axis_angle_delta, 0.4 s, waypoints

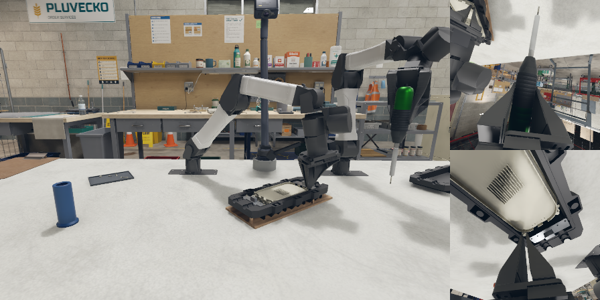R 334 84 53, -5 24 -97, -99 -16 1, 6. L 405 273 252, 60 -57 -57, 69 73 0, 35. Camera 1019 -143 312, -97 -3 -22, -3 100 0

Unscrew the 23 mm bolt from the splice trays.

right position: -0.1 0.0 0.0; rotation: -0.02 -0.03 1.00 11.9; gripper: 0.0
left position: 0.0 -0.1 0.0; rotation: -0.11 -0.14 -0.98 0.7; gripper: 2.5
